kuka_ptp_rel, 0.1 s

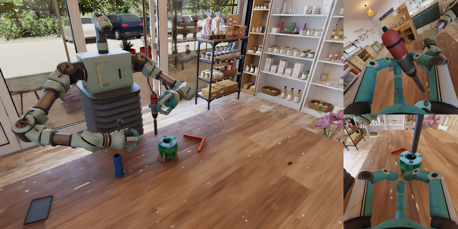R joints 54 46 -72 100 -60 42 -144, 487 -40 899, 8 95 -30, 85 -22 -47, 13, tips 0 -15 133, 13 8 133, -13 7 132. L joints 46 39 -39 108 -84 43 -140, 536 34 1067, 29 -96 -3, -96 -29 2, 20, tips 0 29 147, 6 -11 139, -5 -11 139. Torso joints 333. Base. Camera 1256 -400 1460, -72 52 -46, 59 81 -1

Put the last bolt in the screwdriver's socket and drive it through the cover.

R: PTP_REL {A1 0.02, A2 0.11, A3 0.06, A4 0.04, A5 0.04, A6 0.10, A7 -0.04}
L: PTP_REL {A1 -0.45, A2 0.49, A3 0.62, A4 -0.88, A5 0.23, A6 -0.28, A7 -0.38}
L: GRIP(5.8)
